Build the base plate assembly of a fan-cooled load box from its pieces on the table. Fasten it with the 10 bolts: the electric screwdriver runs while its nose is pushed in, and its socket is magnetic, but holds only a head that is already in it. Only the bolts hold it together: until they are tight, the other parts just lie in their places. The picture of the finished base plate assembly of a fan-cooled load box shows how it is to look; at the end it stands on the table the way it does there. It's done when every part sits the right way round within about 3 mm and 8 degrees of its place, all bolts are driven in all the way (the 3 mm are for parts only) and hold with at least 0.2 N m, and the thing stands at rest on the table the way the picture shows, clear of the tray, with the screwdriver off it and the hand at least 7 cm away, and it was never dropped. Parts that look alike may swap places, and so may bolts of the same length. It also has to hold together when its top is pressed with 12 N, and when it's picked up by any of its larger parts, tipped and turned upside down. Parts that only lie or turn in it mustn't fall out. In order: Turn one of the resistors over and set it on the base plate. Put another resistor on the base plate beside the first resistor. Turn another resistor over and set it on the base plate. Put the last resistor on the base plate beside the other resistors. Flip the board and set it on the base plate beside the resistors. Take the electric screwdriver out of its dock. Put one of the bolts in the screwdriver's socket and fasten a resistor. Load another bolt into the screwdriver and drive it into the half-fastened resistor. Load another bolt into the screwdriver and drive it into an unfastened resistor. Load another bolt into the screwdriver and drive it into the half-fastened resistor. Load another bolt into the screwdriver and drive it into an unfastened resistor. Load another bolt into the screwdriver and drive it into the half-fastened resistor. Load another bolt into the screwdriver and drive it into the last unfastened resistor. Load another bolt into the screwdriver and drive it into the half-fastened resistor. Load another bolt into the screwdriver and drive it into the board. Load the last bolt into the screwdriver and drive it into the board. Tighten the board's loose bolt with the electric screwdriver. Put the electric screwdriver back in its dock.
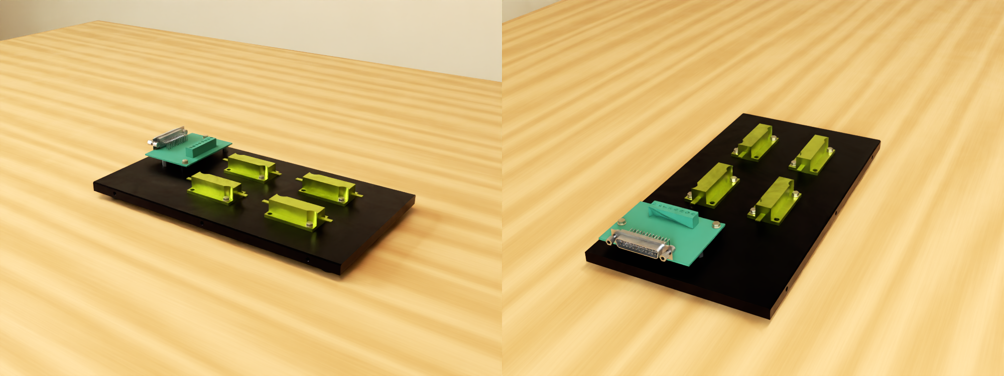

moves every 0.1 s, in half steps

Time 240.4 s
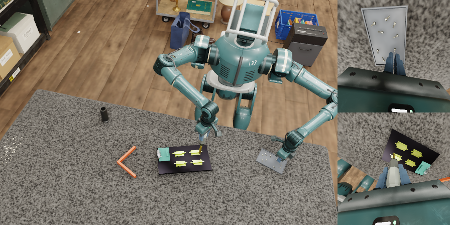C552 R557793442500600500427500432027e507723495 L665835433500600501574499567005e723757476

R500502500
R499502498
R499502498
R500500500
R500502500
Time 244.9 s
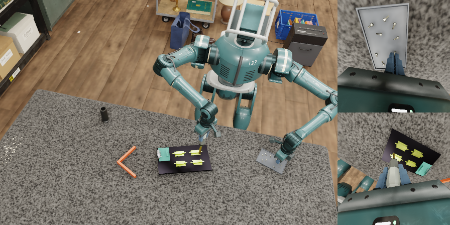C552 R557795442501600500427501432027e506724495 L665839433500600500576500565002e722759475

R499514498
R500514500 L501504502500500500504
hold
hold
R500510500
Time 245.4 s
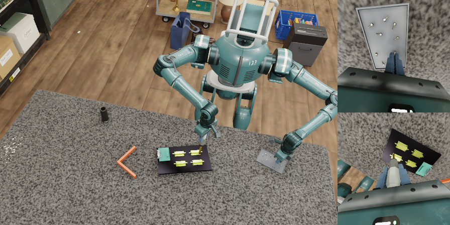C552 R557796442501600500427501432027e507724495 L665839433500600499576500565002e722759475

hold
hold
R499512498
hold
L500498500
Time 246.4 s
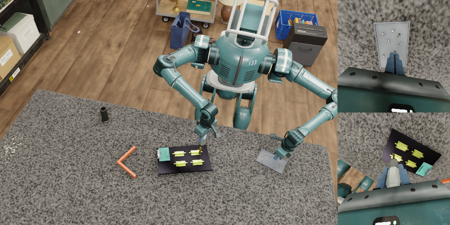C552 R557796442501600500427501432027e507724494 L657830434487599505572506569002e723757476

L396478509522480548500
L388480509526478550500
L385478511527480552500
L385478514530480552500e476526482
R498512501 L385478514532480553500
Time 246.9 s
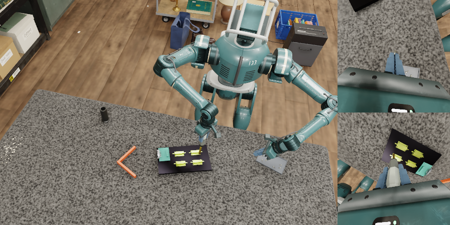C552 R557796442500600500427500432027e507724494 L630825437446582520554515583002e718763471

L385476511534482552500
L390476510536484551500
R500512500 L392476511537486550500
L395476512535488546500
L398476512533492543500
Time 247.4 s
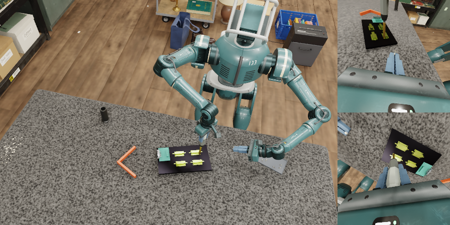C552 R557796442500600500427500432027e507724494 L597817441412536532536504593002e706778467

R498512501 L406478514526494533500
L417486516518496520500e450532490
L436492516508498509500
L456498512
L477502508
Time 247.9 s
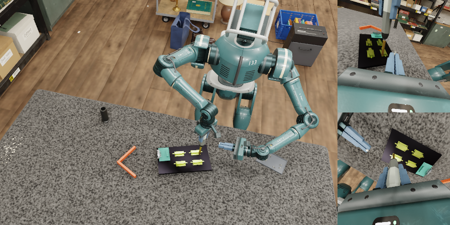C552 R557797442501600500427500432027e507724494 L580814445408521533533498594002e694787465

L491502504
hold
hold
hold
hold
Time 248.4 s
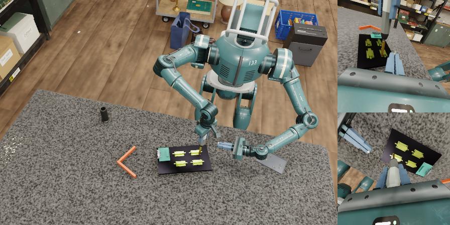C552 R557797442501600500427500432027e507724494 L579815445408521533533498594002e693787465

hold
hold
hold
hold
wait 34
R498506501
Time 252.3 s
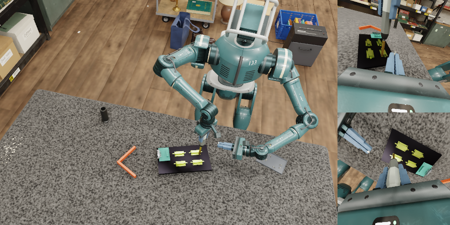C552 R557797442501600500427500432027e507724494 L579815445408521533533498594002e693787465

R497500499
R497482499
R497462499
R503436501
R514420503
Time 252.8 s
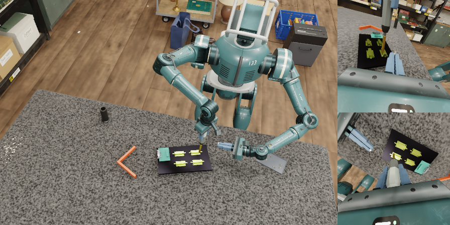C552 R557789442501600500427501432027e507721496 L579815445408521533533498594002e693787465

R529414500
R542414501
R554426505500494500500
R564446510500484500500e544470490
R570472512500478500500
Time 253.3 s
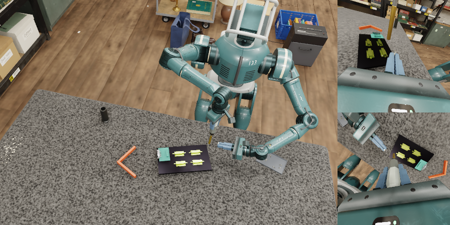C552 R567770443501600500429500430027e515712495 L579815445408521533533498594002e693787465

R566492509500478500500
R549506506500484500500
R526512502500490500500
R508508502
hold
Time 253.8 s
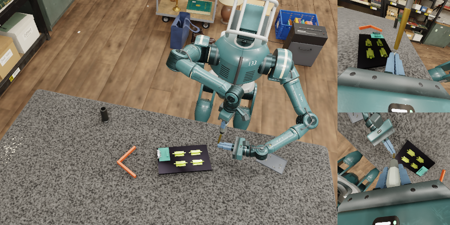C552 R580770445500600500440500420027e521712491 L579815445408521533533498594002e693787465

R500500500
hold
hold
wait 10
R498502501
R496506501
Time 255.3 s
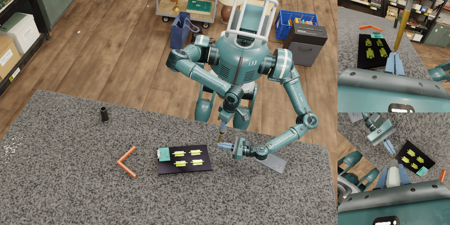C552 R579770445500600500440500420027e521712491 L579815445408521533533498594002e693787465

R497508499
R500506500
R503504501
R504500499
R504500499
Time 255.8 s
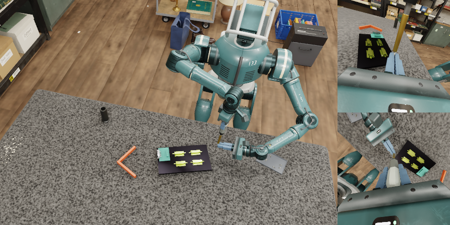C552 R580772445500600500440500420027e521713491 L579815445408521533533498594002e693787465

R504500499
R501500502500490500500
R497502502500474500500
R495502503500464500500
R497500502500464500500
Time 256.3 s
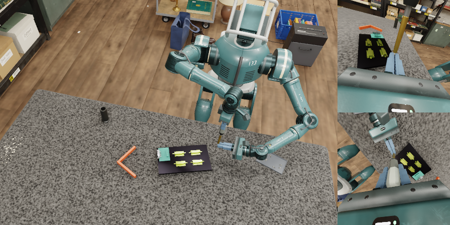C552 R579772445500600500457500410027e520714491 L579815445408521533533498594002e693787465

R501498502500474500500
R501498502
hold
hold
hold
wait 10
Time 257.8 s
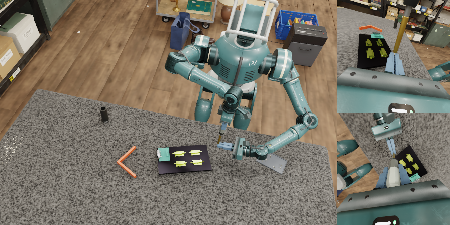C552 R579772445501600500464500407027e520715490 L579815445408521533533498594002e693787465

R500500500 L500500500500500500514
L500500500500500500508
hold
hold
hold
R500492500
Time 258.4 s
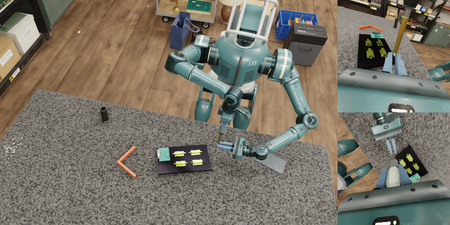C552 R579772445500600500464501407027e520715490 L579815445408521533533498594010e693787465

R500484500
R500474500
R500470500
R500474500
R502482499
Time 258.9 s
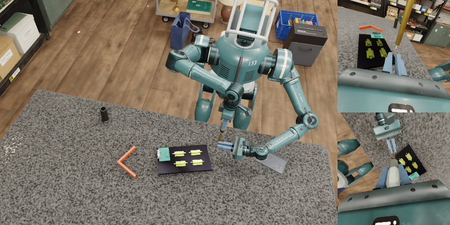C552 R579766445500600500464501407027e520713491 L579815445408521533533498594010e693787465

R501490497
hold
hold
hold
hold
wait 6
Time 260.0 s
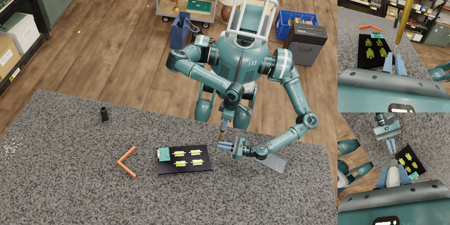C552 R579766445500600500464500407027e521713491 L579815445408521533533498594010e693787465

hold
hold
hold
hold
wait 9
R494500502 L506500498
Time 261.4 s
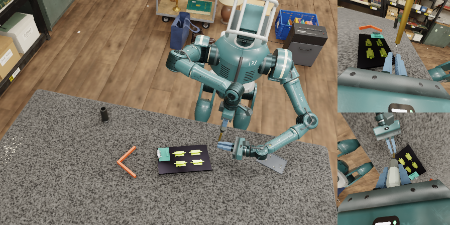C552 R579766445500600500464500407027e521713491 L579815445408521533533498594010e693787465

R482500502e488494508 L518500495
R463508503500506500500 L539500491492502496503
R441520505500514500500 L563504487479504490503
R425534506500524500500 L583512488462510479495
R420542505500534500500 L597518494446518469500
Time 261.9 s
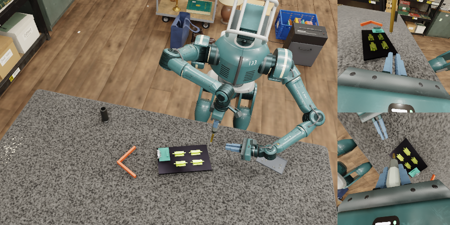C552 R570769445500600500458500409027e512714496 L590816442410529532535506593008e702781466

R420546502500538500500 L605520496434526462500
R422550501501540502500 L607524495432534459500
R429552501501536502500e462518525 L607526495435540456500
R444552506500526500500 L610524492440546453500
R467542508500516500500 L613522493445550452500
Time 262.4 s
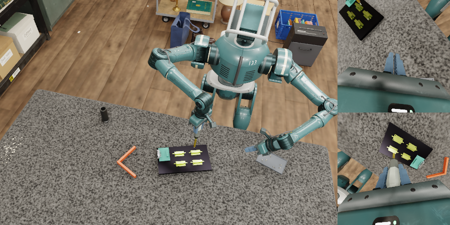C552 R548784446500600500429500430027e500720503 L621822441442579522572537559005e715765469

R486530504 L615520496451552451500e525458512
R498518501 L615518496457554449500
R503506501500500500500 L614514495465558447500
L599518495473552451500
L572532493483538463500
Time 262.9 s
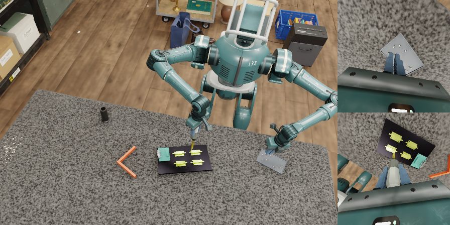C552 R547789447500600500426500432027e499723503 L650827439490599504599510505005e721757473

L544540495490524478500
L521536498
R500498500 L507526500498502497500
hold
hold
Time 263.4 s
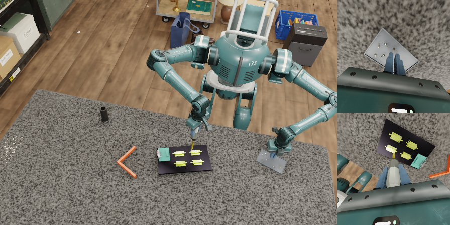C552 R547789447500600500427500432027e499723503 L656835439501600500600499494005e720759473

L498500501
hold
hold
hold
hold
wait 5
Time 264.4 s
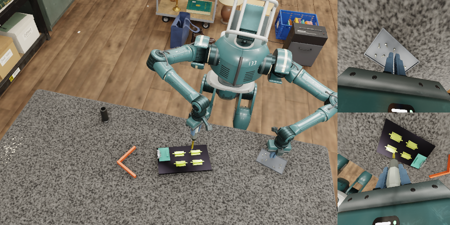C552 R547789447500600500427500432027e499723503 L656835439501600500600499494005e720759473

hold
hold
hold
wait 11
R500500500 L500502500500502500500
R501508497 L500508500500506500500
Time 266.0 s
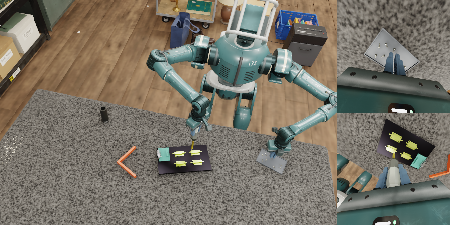C552 R547789447500600500427500432027e499723503 L656835439501600500600499493005e720759473

R501514497 L500516500501508502500
R502514499 L500518500
R503510501 L500514500
R501506502 L499510503
R500504500 L499510503
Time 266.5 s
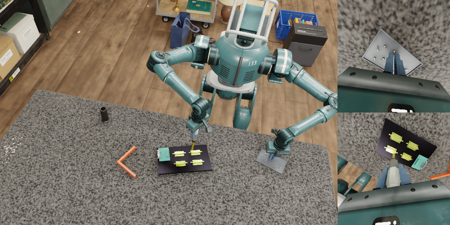C552 R547793447500600500427500432027e499724502 L656838439500600500599500490005e720760473

R500504500
L500504500
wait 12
R500500500
hold
hold
hold
hold
hold
hold
hold
hold
hold
L500502500500500500497
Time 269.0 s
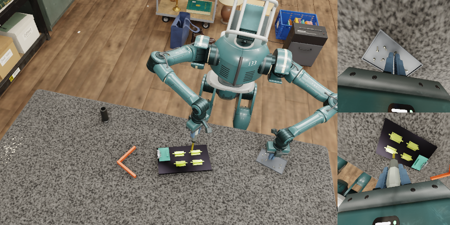C552 R547794447500600500427500432027e499725502 L656839439500600500599500490005e720761473

R500502500
R500506500
R500508500
R502508499
R502508499e502496496
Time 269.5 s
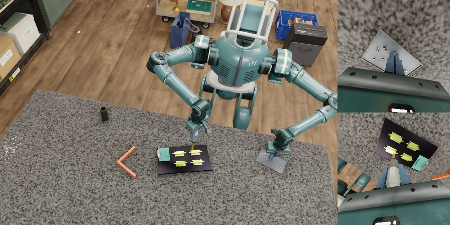C552 R547795446500600500427500432027e499725501 L656839439500600500599500490002e720761473

R500512500 L500502500502500499504
hold
R500510500
hold
R501510502
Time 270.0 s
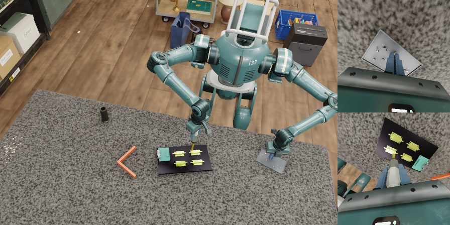C552 R547795446500600500427500432027e499725501 L656839439501600500599499490002e719760472

hold
hold
R500510500
hold
L500494500
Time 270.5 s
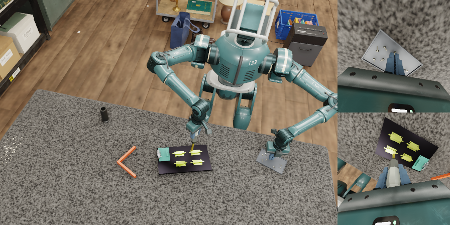C552 R547796446500600500427500432027e499725501 L656839439501600500599499490002e719760472

L498480501
L484464498502494506500
L468456499507484514500
L442460500513470527500
R500510500 L418470499521456539500
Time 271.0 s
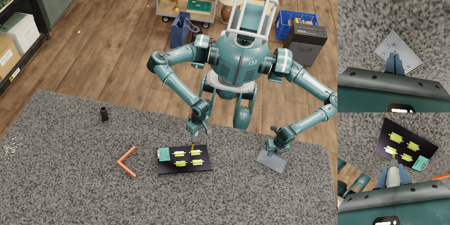C552 R547796446500600500427500432027e499725501 L651831439493600503600507498002e720759472

L404478503531448547500
L399478507536446548500
L396476509542448546500
R500510500 L396472509549450545500e480526487
L398472505553454544500
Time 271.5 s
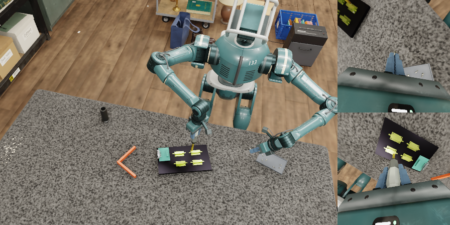C552 R547796446500600500427500432027e499725501 L622824441444580521575537556002e715765469

L405474500557458544500
R500510500 L407476501562462540500
R498512501 L406478502564466539500
L404476503562474536500
L408478503557480532500
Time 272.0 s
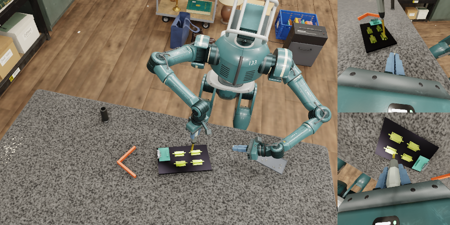C552 R547796446500600500427500432027e499725501 L597817442413538532539514591002e705779467

R500510500 L417484509540488521500e448542491
R500512500 L427492517522494512500
L444496517509498506500
L463500513
L482500505
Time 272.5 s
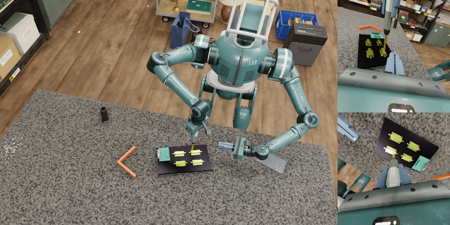C552 R547797446500600500427500432027e499725501 L580814445408520533534499594002e694787465

hold
hold
hold
hold
hold
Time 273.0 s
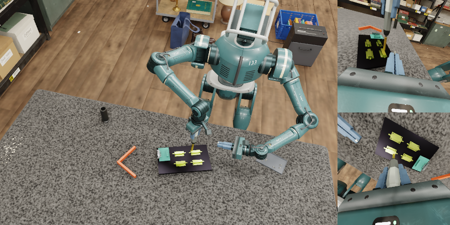C552 R547797446500600500427500432027e499725501 L579814445408521533534499594002e693787465

hold
hold
hold
hold
hold
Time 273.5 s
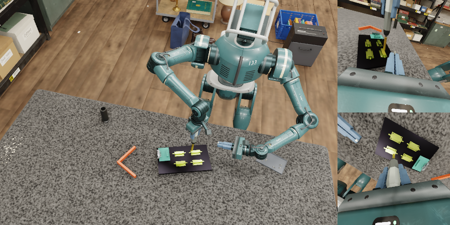C552 R547797446500600500427500432027e499726501 L579814445408521533534499594002e693787465

hold
hold
hold
hold
hold
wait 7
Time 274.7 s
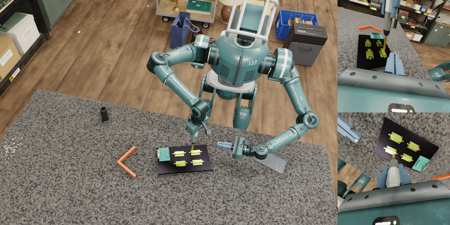C552 R547797446500600500427500432027e499725501 L579814445408521533534499594002e693787465

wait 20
R500508500
R501500502
R501490502
R500466500
R503438501
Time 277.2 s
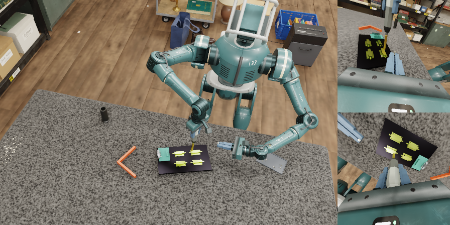C552 R547792446500600500427500432027e499724502 L579814445408521533534499594002e693787465

R516414502
R533408502 L500500500
R548412500500502500500e536454493
R561422498500504500500
R579442496500508500500
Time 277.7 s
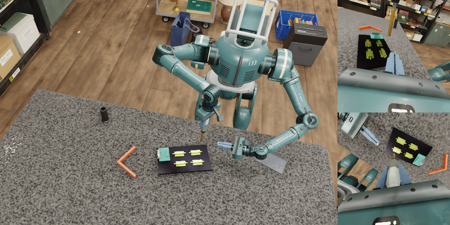C552 R559769446500600500425500434027e506714501 L579814445408521533534499594002e693787464

R592466495500514500500 L500500500
R592490495500518500500
R583504498500518500500
R557510499499514498500
R528512499
